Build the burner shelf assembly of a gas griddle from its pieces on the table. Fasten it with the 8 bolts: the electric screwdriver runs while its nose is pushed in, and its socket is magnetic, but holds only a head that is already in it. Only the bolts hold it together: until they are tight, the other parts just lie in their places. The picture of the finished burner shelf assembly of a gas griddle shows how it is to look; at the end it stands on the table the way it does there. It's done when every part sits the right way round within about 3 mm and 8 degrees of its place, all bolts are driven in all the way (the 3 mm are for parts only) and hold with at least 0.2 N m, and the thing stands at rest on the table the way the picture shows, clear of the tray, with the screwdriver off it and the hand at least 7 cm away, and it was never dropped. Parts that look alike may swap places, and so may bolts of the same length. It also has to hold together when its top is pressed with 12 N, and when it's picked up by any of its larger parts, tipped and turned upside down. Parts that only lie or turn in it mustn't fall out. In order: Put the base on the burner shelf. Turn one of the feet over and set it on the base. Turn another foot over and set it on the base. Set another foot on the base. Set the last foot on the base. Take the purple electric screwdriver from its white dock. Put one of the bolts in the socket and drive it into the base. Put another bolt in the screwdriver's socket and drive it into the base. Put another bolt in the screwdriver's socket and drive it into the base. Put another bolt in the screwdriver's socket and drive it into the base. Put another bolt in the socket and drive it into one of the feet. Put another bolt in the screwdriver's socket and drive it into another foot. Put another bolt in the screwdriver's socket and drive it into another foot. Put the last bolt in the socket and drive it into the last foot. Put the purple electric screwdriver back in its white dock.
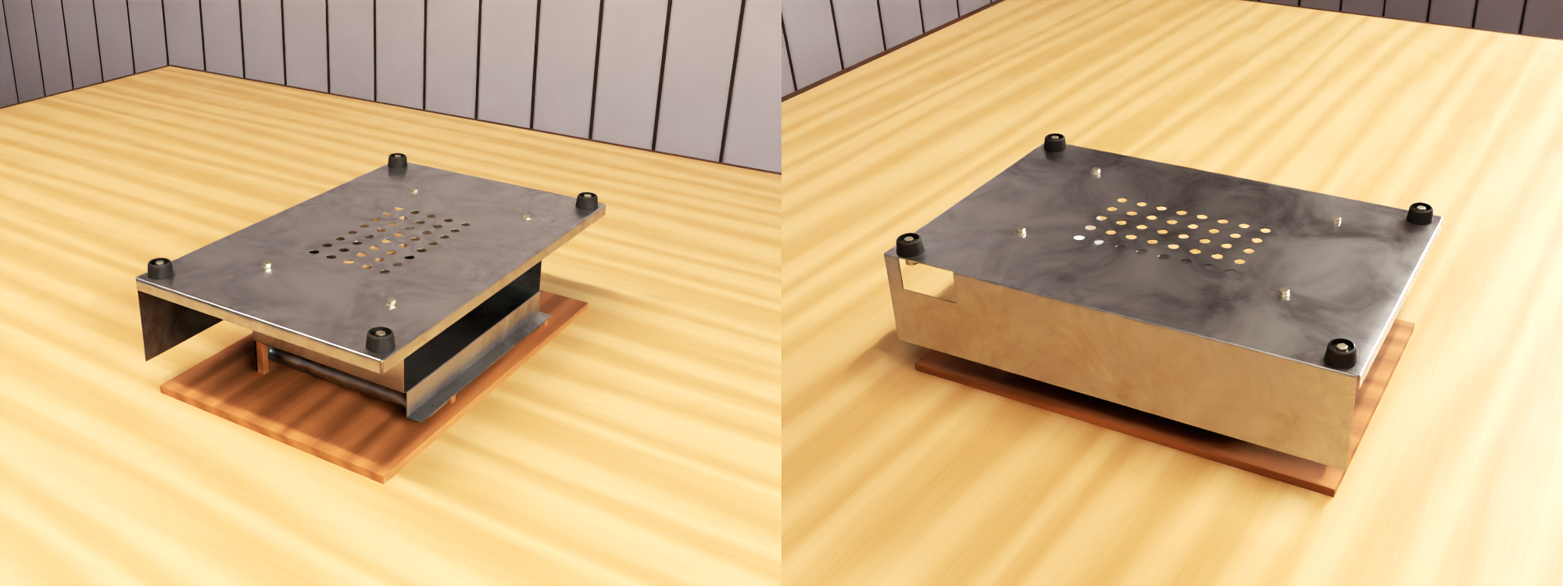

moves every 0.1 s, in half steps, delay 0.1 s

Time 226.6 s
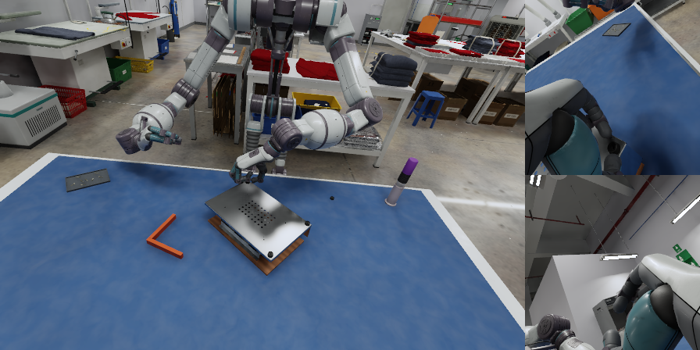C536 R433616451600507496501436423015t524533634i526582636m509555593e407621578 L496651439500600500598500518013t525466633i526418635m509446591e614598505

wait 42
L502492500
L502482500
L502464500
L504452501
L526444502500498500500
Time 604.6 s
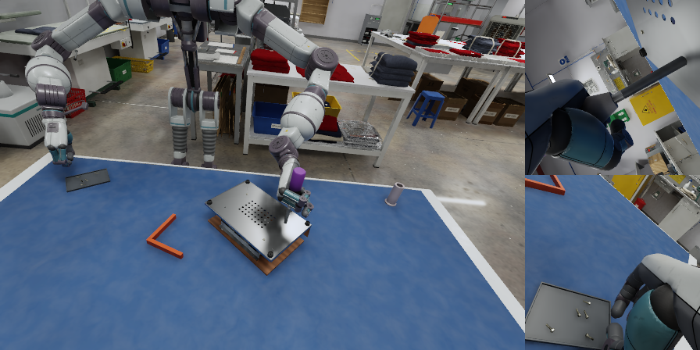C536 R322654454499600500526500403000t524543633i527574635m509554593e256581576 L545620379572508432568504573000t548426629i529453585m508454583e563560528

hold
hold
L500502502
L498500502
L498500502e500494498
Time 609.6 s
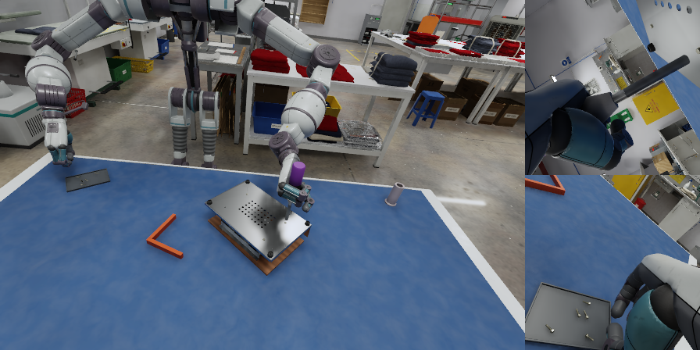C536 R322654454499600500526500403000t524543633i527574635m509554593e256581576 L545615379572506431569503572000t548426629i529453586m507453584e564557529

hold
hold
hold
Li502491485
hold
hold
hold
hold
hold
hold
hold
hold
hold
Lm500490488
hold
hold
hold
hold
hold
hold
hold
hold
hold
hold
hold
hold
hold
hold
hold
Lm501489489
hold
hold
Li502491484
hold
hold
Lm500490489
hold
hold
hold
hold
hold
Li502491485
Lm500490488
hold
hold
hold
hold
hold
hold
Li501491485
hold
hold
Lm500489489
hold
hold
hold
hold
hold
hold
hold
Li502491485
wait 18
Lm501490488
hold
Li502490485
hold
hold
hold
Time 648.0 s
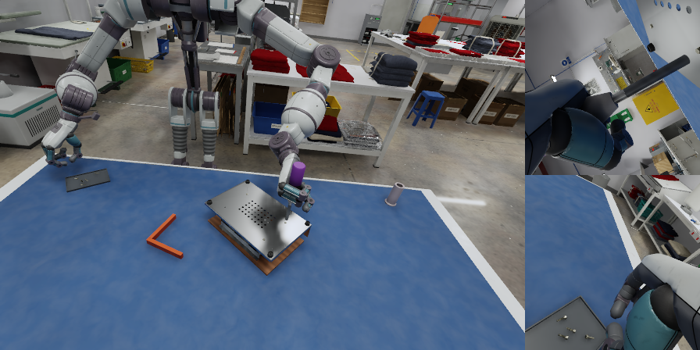C536 R322655453500600500446500416000t524543633i527573635m509554592e279609578 L545615379572506431569503572000t548426629i529453586m508453584e565557529

hold
hold
hold
hold
hold
hold
hold
hold
hold
Lm500489489
hold
hold
hold
hold
hold
hold
hold
hold
hold
hold
hold
hold
hold
hold
hold
hold
Lm501490488
hold
hold
hold
hold
hold
Lm500490489
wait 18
Lm500489489
hold
hold
hold
hold
hold
hold
hold
hold
hold
hold
hold
Lm500490488
hold
hold
hold
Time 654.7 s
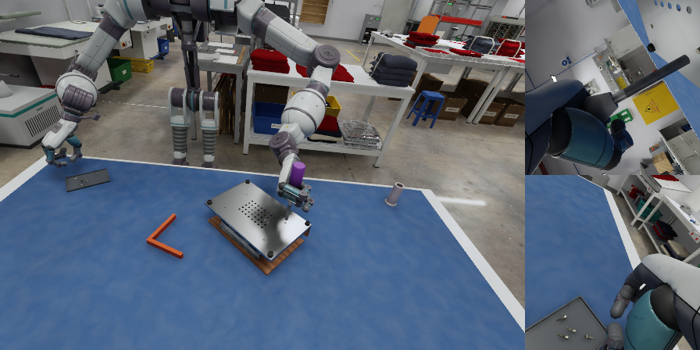C536 R322655453499600500446500416000t524543633i527573635m509554592e279609577 L545615379572506431569503572000t548426629i529453586m507453584e564557529

hold
hold
hold
hold
hold
hold
hold
hold
hold
hold
hold
hold
hold
Lm500489489
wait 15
Lm500490488
hold
hold
hold
hold
hold
hold
hold
hold
hold
hold
hold
Lm501489489
hold
hold
hold
hold
hold
hold
hold
hold
Lm500490488
hold
hold
hold
hold
hold
hold
hold
hold
hold
R500510500498496498500 Lm500489489
R500524502494492497500
R498546502491486495500e485488532
R498562500485480494500
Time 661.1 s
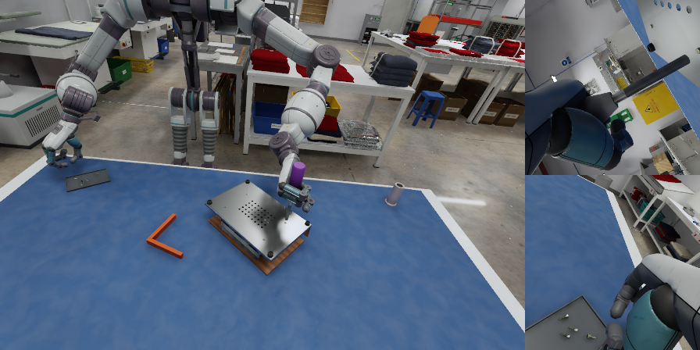C536 R322657453500600499449499414000t524543633i527573635m509554592e279609579 L545615379572506431569503572000t548426629i529453586m508453584e564557529

R496566499487480494500
R498560502491488495500
R498540500494494497500
R500524500
R500512500
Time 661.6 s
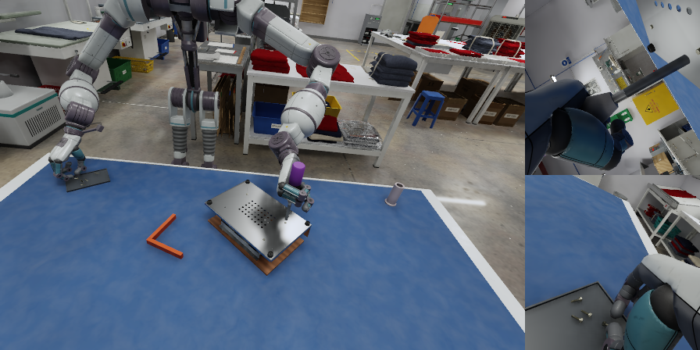C536 R322671453505599491460494409000t524543633i527573635m509554592e278608586 L544615379572506431569503572000t548426629i529453586m508453584e564557529

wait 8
Rt499499501 Lm500490488
hold
hold
hold
hold
hold
hold
R500502502
hold
Rt500502500i500498500
Rt500504500i500495500
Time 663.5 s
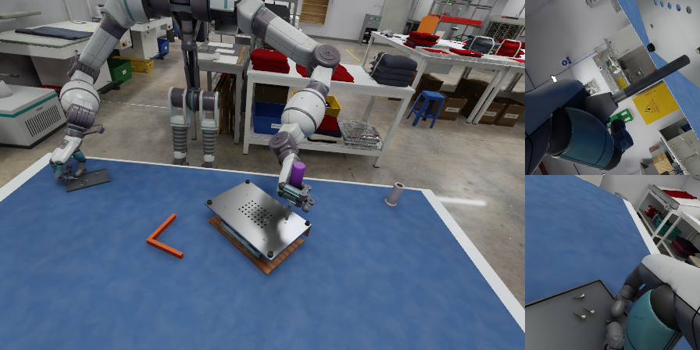C536 R322673453505599490460493409000t524544633i527573635m509554592e278608586 L545615379572506431569503572000t548426629i529453586m508453584e564557529

Rt500504500i500495500
Rt500504500i501495500
Rt500503500i501496500
Rt499503500
Rt500501499i500498498 Lm500489489
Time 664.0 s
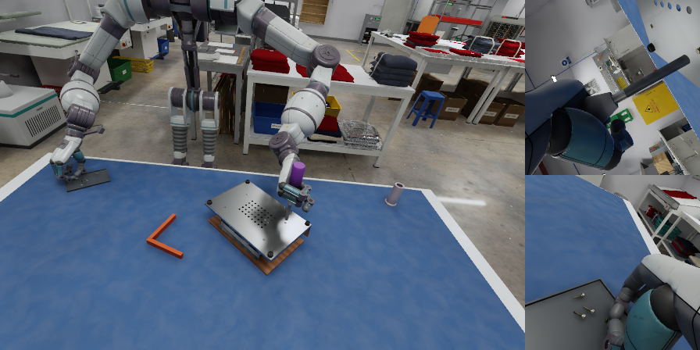C536 R322673453505599490460493409000t525549633i528567636m509554592e278608586 L545615379572506431569503572000t548426629i529453586m508453584e564557529

Rt500502498i500496497m500500497
R498502500t501503498m500499496
Rm500500496
Rm500500496
Rm500500496e549542525
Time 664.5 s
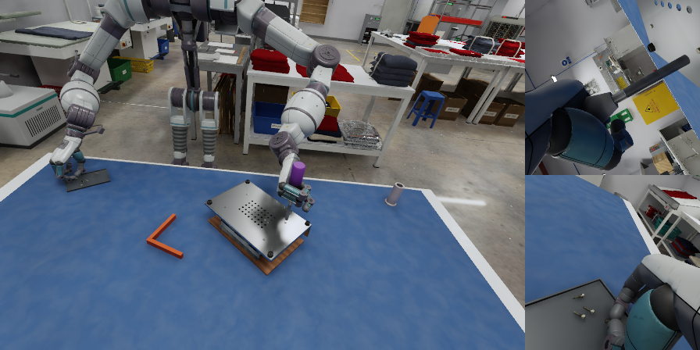C536 R322673453505599490460493409000t524548633i528566635m509554589e278608586 L545615379572506431569503572000t548426629i529453586m507453584e564557529

Rt500504498m500500496
Rm500500496
Ri501495498m500500496
Rm500500496
R500500500m500501497
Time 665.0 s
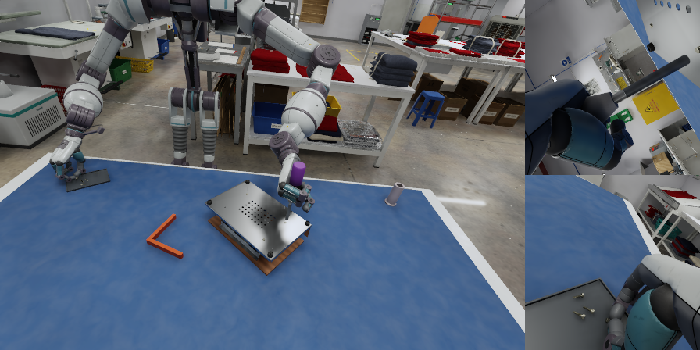C536 R322673453505599490460493409000t524549633i528567636m509554582e284613589 L545615379572506431569503572000t548426629i529453586m507453584e564557529

hold
Ri501495497m500502499
hold
Ri500498499m500500501
Rm500499502
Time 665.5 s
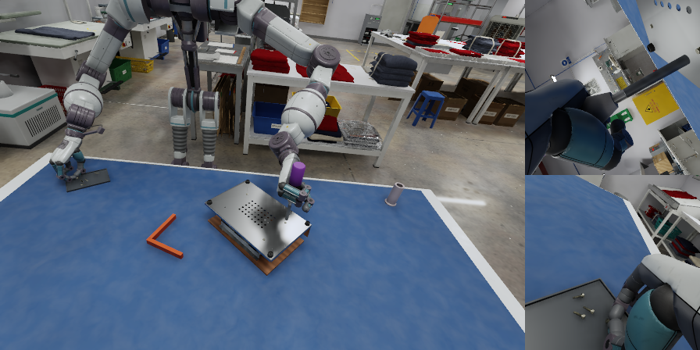C536 R322673453505599490460493409000t524549632i528565635m509556579e284613589 L545615379572506431569503572000t548426629i529453586m507453584e564557529

Rt501503499m500499503
hold
hold
Rm500500501
Lm501490488
hold
hold
hold
hold
hold
Lm500490489
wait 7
Li501491485
hold
L496494501
R500494500 L485480504
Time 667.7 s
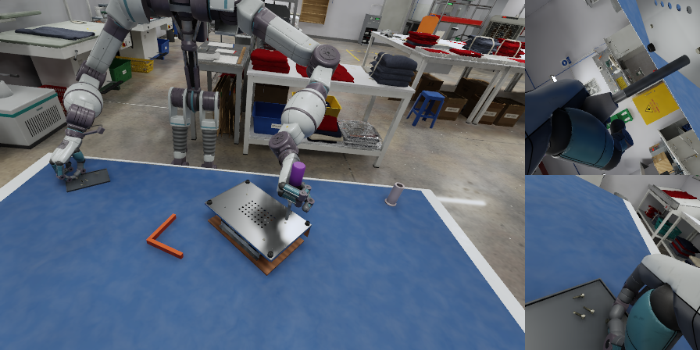C536 R322673453505599490460493409000t524549633i528565635m509555582e284613589 L544615379572506431569503572000t548426629i529453586m508453584e564557529

R500486500 L473462506
R498472500 L460444508
R502460500500500498500 L450432511500500502500
R515440494501496492500 L442422512e507472495
R532428487500492488500 L438418511500498502500
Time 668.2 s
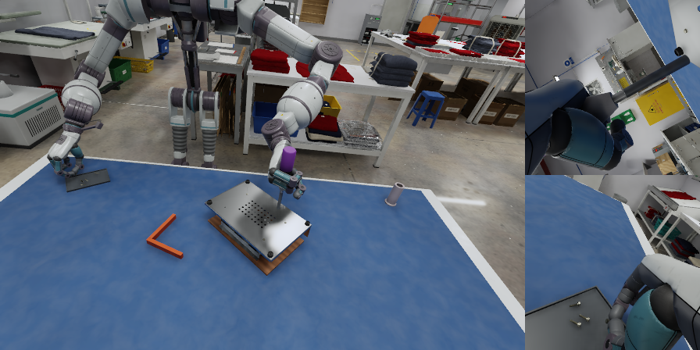C536 R323666453506599490460494409000t524549633i528565635m509555583e283612589 L535603381572505431569504572000t548426629i529453586m508453584e566554529

R548430477499486482500 L436416511
R559440472498484475500 L435420513500500502500i502491485
R563442469498482473500 L435414513
R563444467496482473500e494492461 L434418513500500502500e497478481
R566446465496482471500 L425430513500502502500
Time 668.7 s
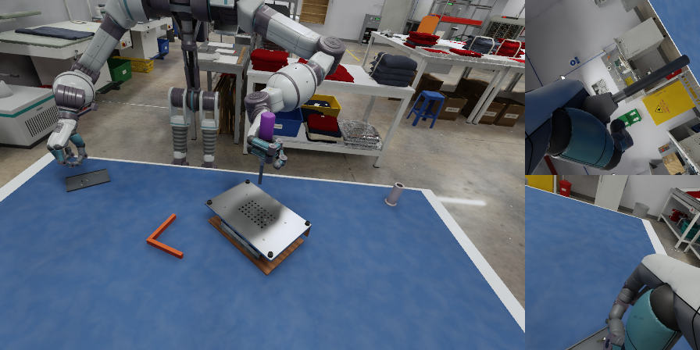C536 R337649446525596491472498404000t524549633i528565635m509555583e280610582 L518581384572505431569505572000t548426629i529453586m508453584e567549527

R566450465496482469500 L415446514500504502500
R568450463497482467500 L407466515500506502500m500489489
R570452462495482465500 L403480514500506502500e473508462
R570456462495482463500 L399494514502508502500
R570460464496482461500 L399496512502510500500
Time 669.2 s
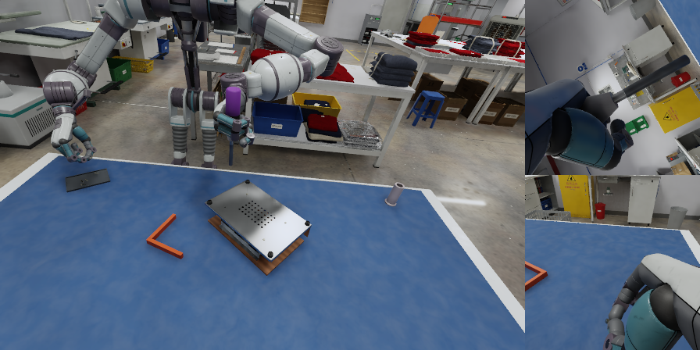C536 R356636437552585494487501401000t524549633i528565635m509555583e282610570 L495571387569505428572506569000t548426629i529453586m508453584e562548520

R570462464496484461500t501503498 L399498514502510500500
R574464462498482461500 L399496514500510502500e462516458
R578468461500482460500 L397494515500510502500
R579470459502482460500 L399494514502510500500
R581476459502482460500 L397500513502510500500e452518455
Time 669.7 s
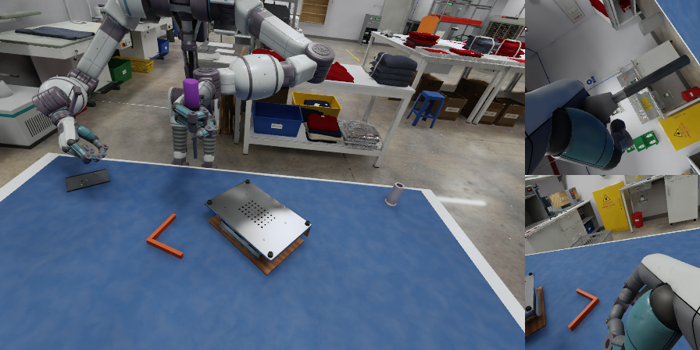C536 R377626428577563504504502400000t524549633i528565635m509555583e289613558 L468570390562504422578506562000t548426629i529453586m508453584e553553509

R581478459502482460500 L399498514502508502500
R583484459504482458500 L401502512502508502500
R583486457506482458500 L409506513502506502500e447520462
R585490458508480461500 L424514511m500490489
R585494458509482463500 L438518509500502502500
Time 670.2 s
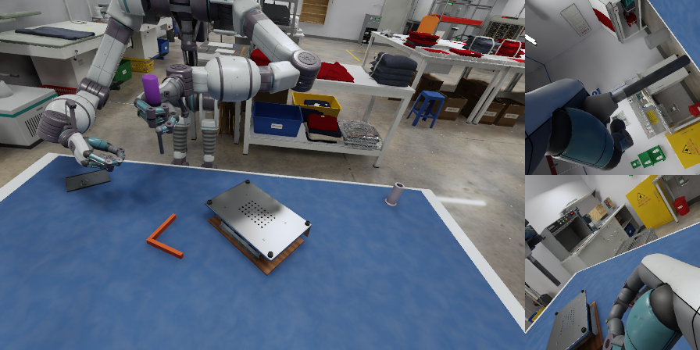C536 R399620418593531522522501403000t524549633i528565635m509555583e309619543 L442571393557505418582506557000t548426629i529453586m508453584e539559498

R580500461509484465500 L452524507
R574500466509486469500 L463520507502502500500
R559494472508488475500 L471512508
R541496480505492482500 L477508507e485502490
R520500491 L487504504
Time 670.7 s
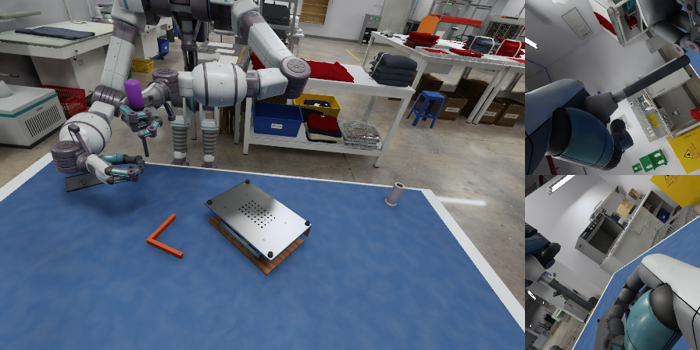C536 R417618411593504536536501407000t524549633i528565635m509555583e334619527 L432576394556505417582505556000t548426629i529453586m508453584e530565493

R506500499500500498500
hold
hold
hold
Ri500499500
hold
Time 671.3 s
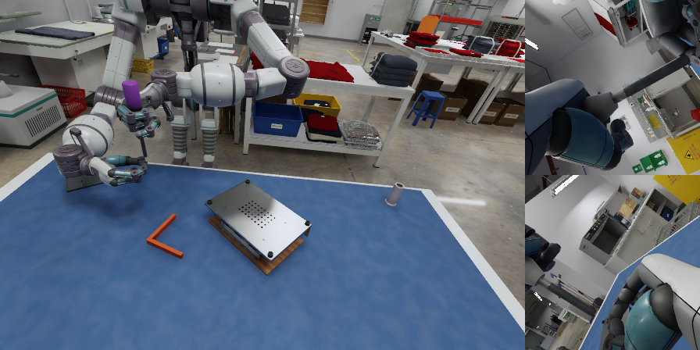C536 R420618410593500537537500407000t524549633i528565635m509555583e337619525 L431577395556505417583505556000t548426629i529453586m508453584e529565492

hold
R500498500500498500500
hold
hold
hold
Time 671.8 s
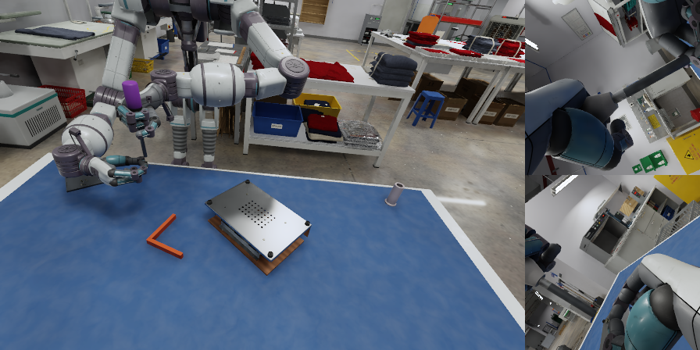C536 R420617410593500538538500407000t524549633i528565635m509555583e337619524 L431577395556505417583505556000t548426629i529453586m508453584e529565492

hold
hold
hold
hold
hold
Rt501504498
hold
hold
Lm500490488
hold
hold
hold
hold
hold
hold
hold
hold
hold
Lm501489489
hold
hold
hold
hold
hold
hold
Lm500490489
hold
hold
hold
hold
hold
hold
hold
hold
hold
hold
hold
hold
hold
hold
hold
hold
Lm500489489
hold
hold
hold
hold
hold
hold
hold
hold
hold
hold
hold
hold
Lm500490489
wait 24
R498500502504504501500 L502500502502496502500
R498500502508510501500 L503500505500492502500
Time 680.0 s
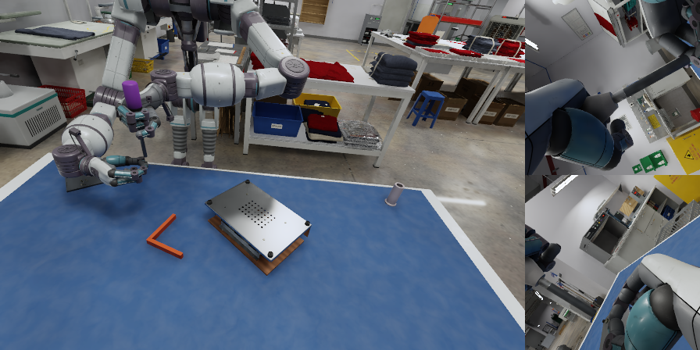C536 R420618410593500538538500407000t524550633i528565635m509555583e337619524 L431577395556505417583505556000t548426629i529453586m508453584e529565492

R497502504512518502500e473514534 L503502507500486502500
R499498506514522504500 L505502509500480502500
R497500508516524504500 L505504509500478502500
R497500506518524503500 L505508509502480500500i502491485
R499502504514520502500 L503508507502486500500
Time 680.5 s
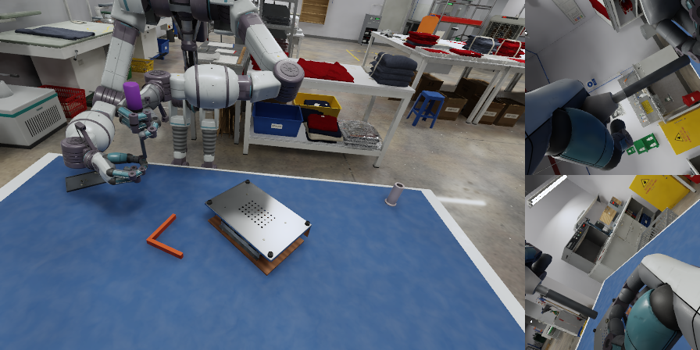C536 R419618410597500525525510404000t524550633i528565635m509555583e331622533 L432578396565504424576507565000t548426629i529453586m508453584e524568490

R501498504510514501500 L499506504
R500498502504508501500
L502502500
hold
hold
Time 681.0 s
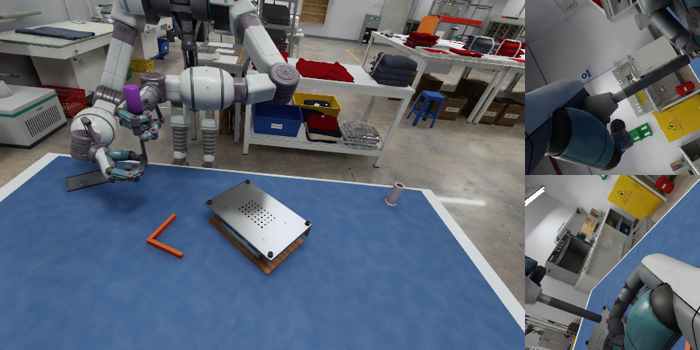C536 R419618410599500512512519402000t524550633i528565635m509555583e327624538 L433579398570504429571506571000t548426629i529453586m508453584e521570490

hold
hold
hold
hold
hold
hold
hold
hold
Lm500490488
hold
hold
hold
hold
hold
hold
hold
Lm501489489
hold
hold
hold
hold
Lm500490489
hold
hold
hold
hold
hold
hold
hold
hold
hold
Lm500489489
hold
hold
hold
Li501491485
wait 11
Li502491485
hold
hold
hold
Lm500490489
hold
R502496502
R502494502
R502492502
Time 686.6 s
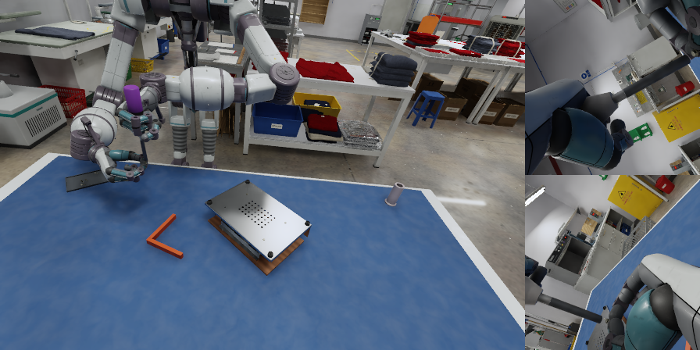C536 R419617410599500512512519402000t524550633i528565635m509555583e327624538 L433580398570504429571506571000t548426629i529453586m508453584e521570490

hold
R500496500
R500496500
hold
R502498500
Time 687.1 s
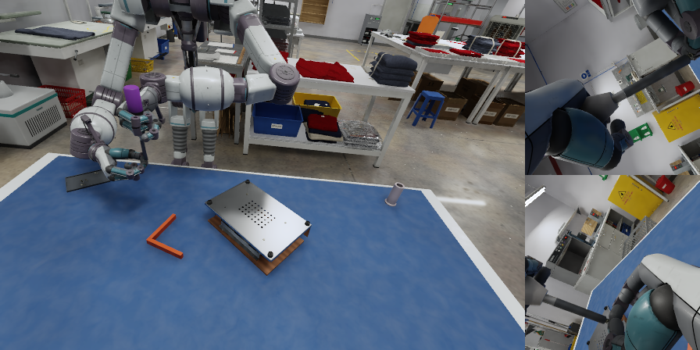C536 R419616410599500512512519402000t524550633i528565635m509555583e327623538 L433580398570504429571506571000t548426629i529453586m508453584e521570490

hold
R500498502
hold
hold
R498500500
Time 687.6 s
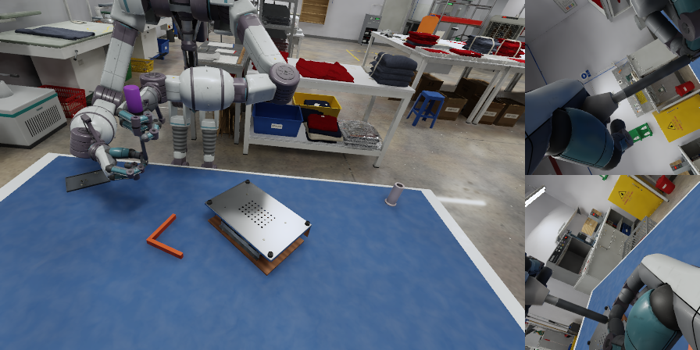C536 R419616410599500512512519402000t524550633i528565635m509555583e327623538 L433580398570504429571506571000t548426629i529453586m508453584e521570490

hold
hold
R500498498
hold
R502498500
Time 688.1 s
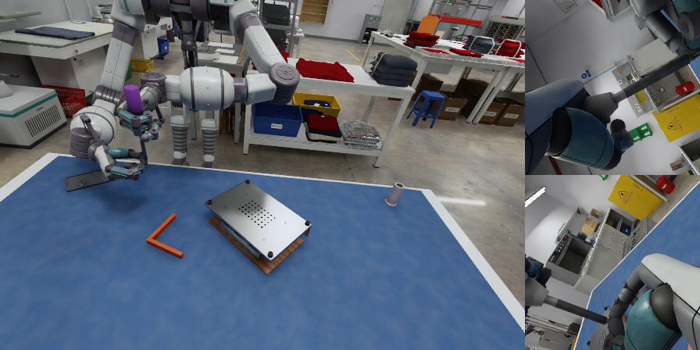C536 R419616410599500512512519402000t524550633i528565635m509555583e327623537 L433579398571504429571506571000t548426629i529453586m508453584e521570490

R502498502
R501498504
hold
R498500502
hold
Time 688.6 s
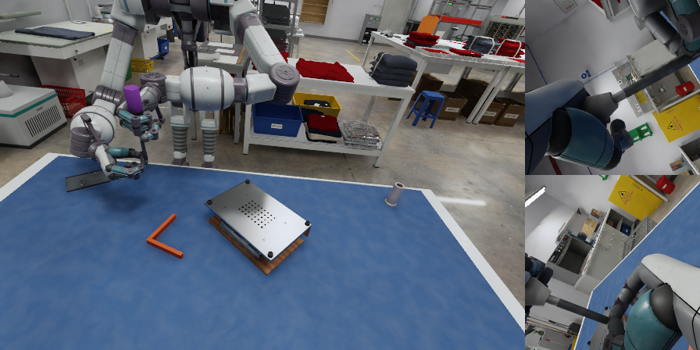C536 R419615410599500512512519402000t524550633i528565635m509555583e327623538 L433580398570504429571506571000t548426629i529453586m508453584e521570490

R498498500
R500498498t500503498
hold
R500498500
hold
R500500500
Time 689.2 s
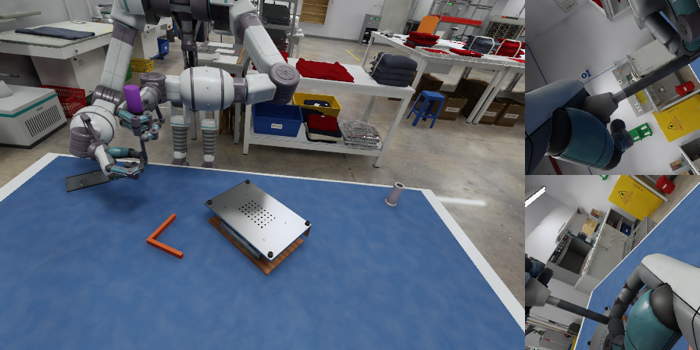C536 R419615410599500512512519402000t524550633i528565636m509555583e327623537 L433580397571504429570506571000t548426629i529453586m508453584e521570490

R500502500
hold
R500502502
hold
hold
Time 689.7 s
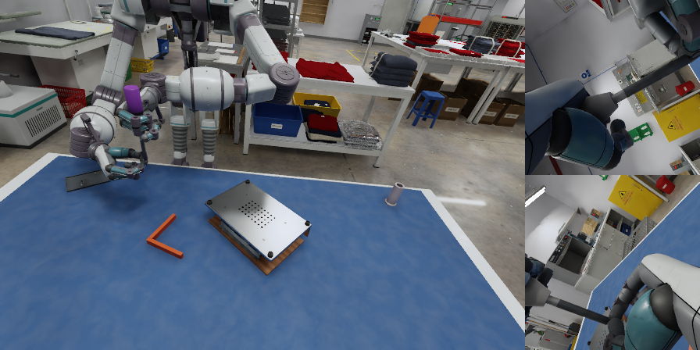C536 R419615410599500512512519402000t524550633i528565636m509555583e327623537 L433580398571504429570506571000t548426629i529453586m508453584e521570490

hold
hold
hold
hold
hold
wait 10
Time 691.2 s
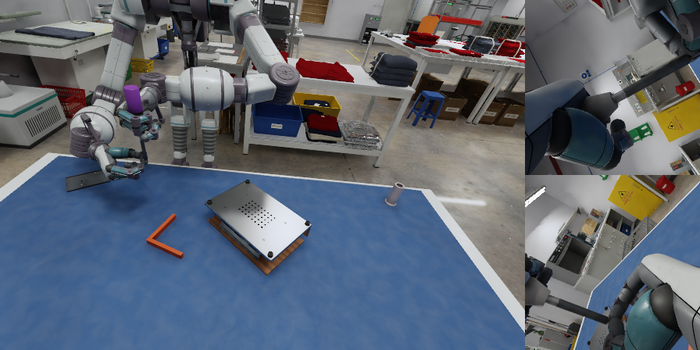C536 R419616410599500512512519402000t524550633i528565636m509555583e327623538 L433580398571504429571506571000t548426629i529453586m508453584e521570490

hold
hold
Lm501490488
hold
hold
R500500500
hold
hold
hold
hold
Lm500489489
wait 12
Lm500490489
Rt500502499
Rt500501500i500499500
Rt500499500i500501500
hold
Rt500498500i500502500
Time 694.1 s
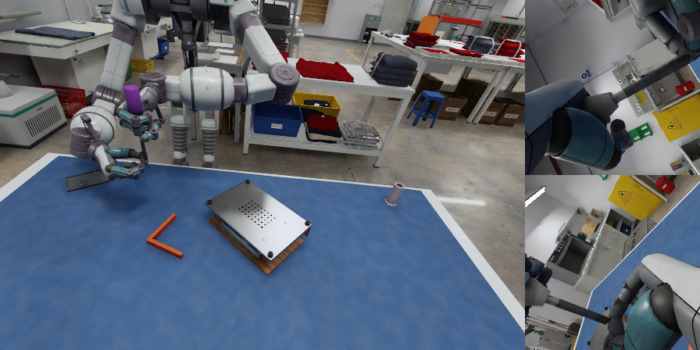C536 R419616410599500512512519402000t524549633i528565636m509555583e327623538 L433580398571504429571506571000t548426629i529453586m508453584e521570490

R500500500
Rt500495500i499506500m500499504
Rt500495500i499506500m500499507
Rt500497500m500500507
Rm499500505
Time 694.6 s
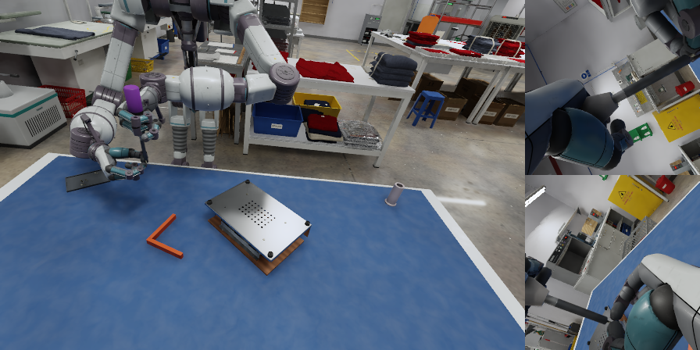C536 R419616410599500512512519402000t524544633i527571636m509554586e327623538 L433580398570504429571506571000t548426629i529453586m508453584e521570490

R500502502m499500503 L500496500
R500506500m500500502 L500490500
R500510502500500502500 L500482502
R495510503 L502476500
R486510510497502508500 L510472499e512480498
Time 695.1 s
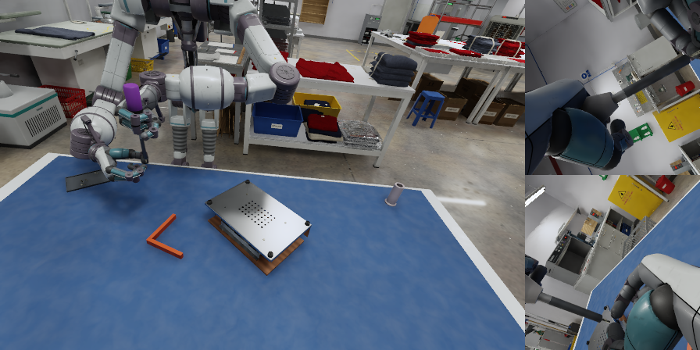C536 R419617410599500512512519402000t524543633i527573636m509554592e327624538 L433578398570504429571506571000t548426629i529453586m508453584e521570490

R473506518494504515500m500500501 L529466498
R457498530488506525500 L547470497i502490485
R439494548481508534500 L561494495
R425492558480510542500 L567520496e552494532
R418494561481510546500 L565538495
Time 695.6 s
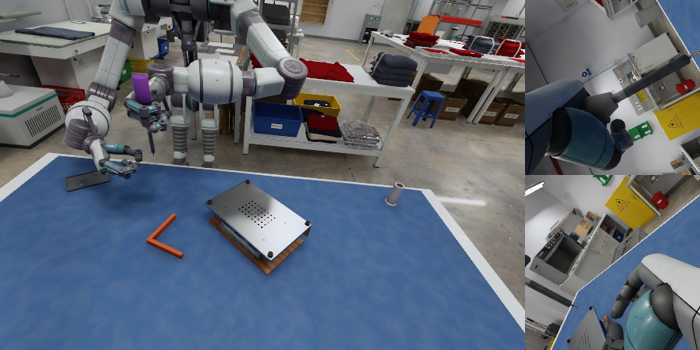C536 R410619416598518507505512401000t524544633i527573636m509554593e315622544 L442572397571504429571506571000t548426629i529453586m508453584e528565492

R419500559487510547500 L561544495500498502500
R421512559495512548500 L559546494e538502534
R423520559499514546500 L561548495
R425522558504514545500 L561546495
R425530558508514546500 L561552497
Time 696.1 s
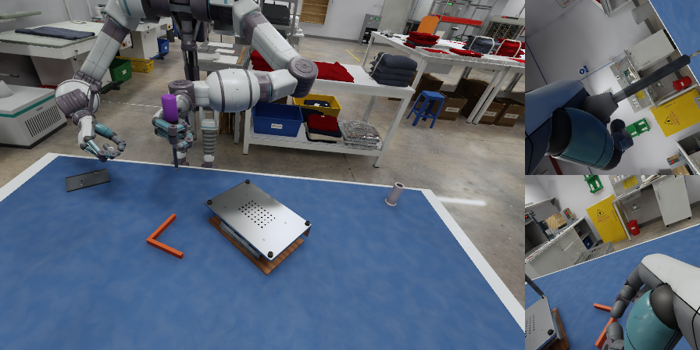C536 R388622431582557493491500400000t524544633i527573636m509554593e292615560 L458583395571504430570507571000t548426629i529453586m508453584e539566501

R425534554508514546500 L561546497e534496529
R426540552510512546500 L561548497502498500500
R430544552510512544500 L561548495
R432544551512514544500 L559546494
R432550551512514542500 L559544494
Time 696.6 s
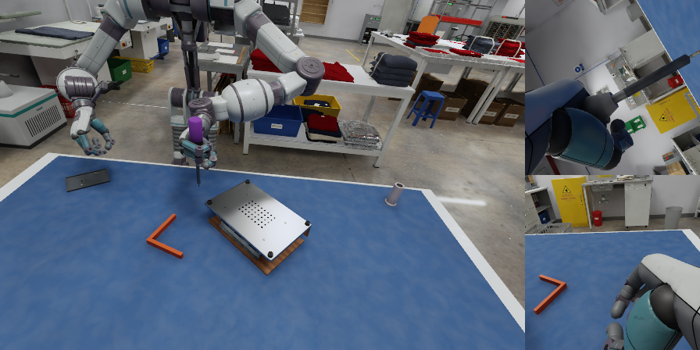C536 R367632444553584488478500402000t524544633i527573636m509554593e282610572 L474597394572504431569506572000t548426629i529453586m508453584e547566510

R432554549514512540500 L557546494e521496523
R433558547514512540500 L553544494
R437558543515512539500 L547540497
R443558542515512537500 L538536500502500502500
R450550535513512532500 L531526498
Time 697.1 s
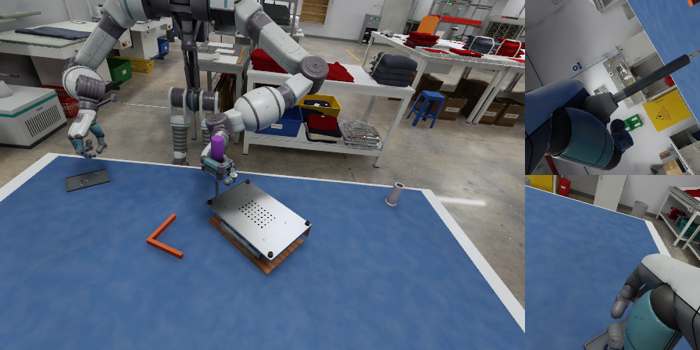C536 R350644456522597492468499405000t524544633i527573636m509554593e278607578 L488608393572504431569506572000t548426629i529453586m508453584e552567516

R461542529510508526500 L520518499m499489489
R475532521508506517500 L514514500i501490485
R486518512
L502500500m500490489
R500500500502500502500 L500498500
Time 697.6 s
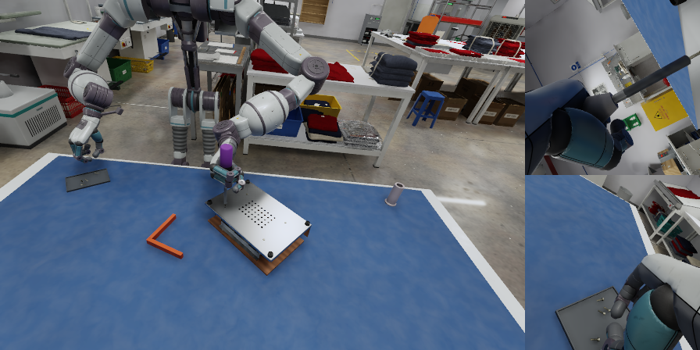C536 R339655464500600499460499408000t524544633i527573636m509554593e278608580 L494614393572504431569507572000t548426629i529453586m507453584e553567518

hold
R500500500 Lm501490489
hold
Li502491485
hold
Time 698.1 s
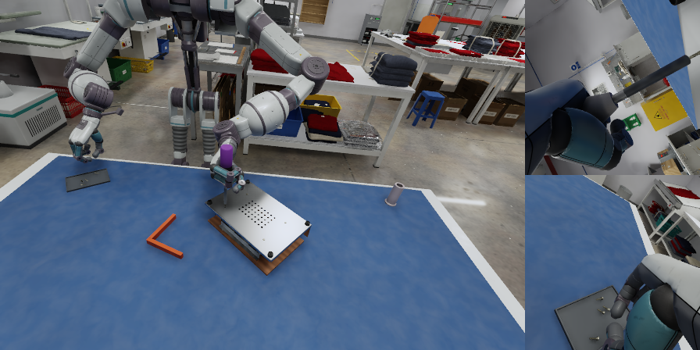C536 R339655464499600500460499408000t524544633i527573636m509554593e278608580 L494614393572504431569507572000t548426629i529453586m508453584e553567518

hold
hold
hold
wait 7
Li502491485
hold
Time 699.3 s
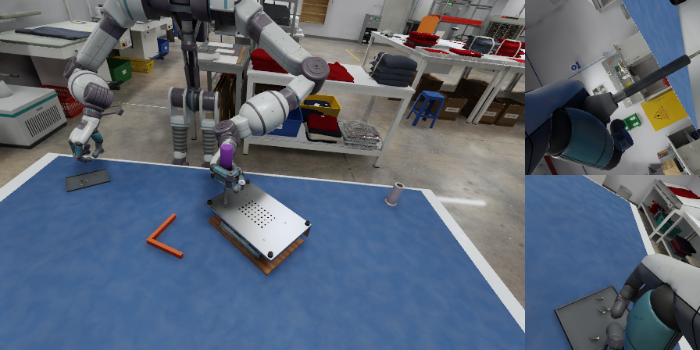C536 R339655464499600500460499408000t524544633i527573636m509554593e278608580 L494614393572504431569507572000t548426629i529453586m508453584e553567518

hold
hold
hold
hold
hold
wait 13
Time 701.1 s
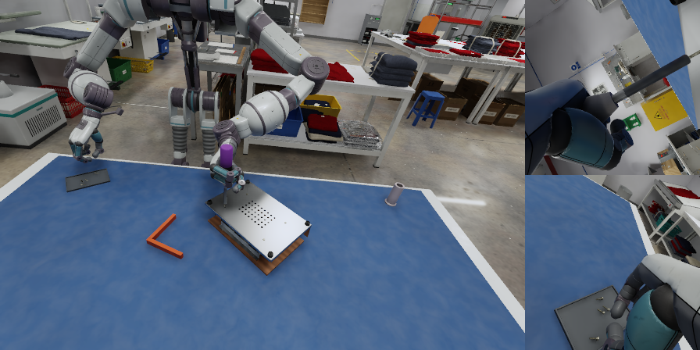C536 R339655464499600500460499408000t524544633i527573636m509554593e278608580 L494614393572504431569507572000t548426629i529453586m508453584e553567518

hold
hold
hold
hold
hold
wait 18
